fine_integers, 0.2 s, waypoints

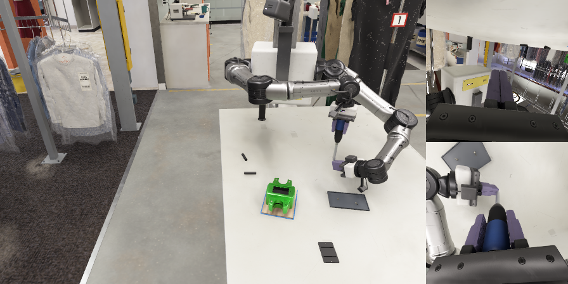R 405 238 265, 4 -2 -100, -32 -95 0, 31. L 411 250 94, -63 -70 -34, 74 -67 0, 0. Base. Camera 1611 -19 878, -84 -18 -50, -20 98 -3
40533,23781,26453,30907,-5029,705,3132,41120,25029,9402,20547,9135,-14451,0,0,0,0

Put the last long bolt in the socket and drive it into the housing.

40525,23838,26465,30232,-7800,800,0,41144,25030,9440,20589,9099,-14414,342,3,-2,8
